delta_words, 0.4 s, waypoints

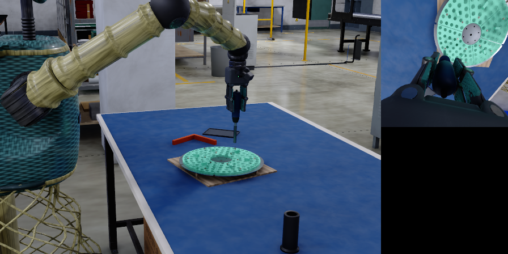R 174 443 1845, -1 100 1, -96 -1 -28, 34. Base. Camera 646, 0 27 96, 100 0 0

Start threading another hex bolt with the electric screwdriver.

R left 1 down 7 away 1 tipaway 0 close 10 B500500500
